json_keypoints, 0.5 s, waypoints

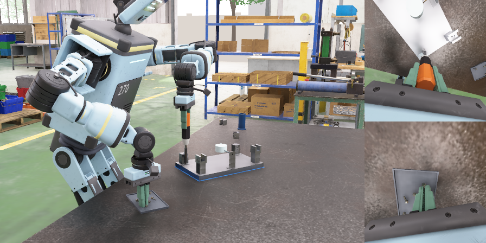R 338 -444 15, 0 0 -100, -52 -85 0, 3. L 373 -63 184, 1 0 -100, -5 -100 0, 30. Base. Camera 786 -1574 558, -26 94 -22, 96 27 0
{"right": {"points": [338.1, -444.1, 135.0, 344.1, -434.1, 15.0, 332.4, -453.4, 15.0]}, "left": {"points": [372.6, -62.5, 304.2, 372.3, -87.8, 184.3, 374.7, -38.1, 184.2]}, "base": [0.0, 0.0, 0.000]}

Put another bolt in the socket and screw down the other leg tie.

{"right": {"points": [338.0, -443.9, 134.0, 343.4, -434.9, 14.1, 332.9, -452.0, 14.0]}, "left": {"points": [372.9, -62.3, 295.0, 373.2, -72.9, 175.0, 374.1, -52.9, 175.0]}}
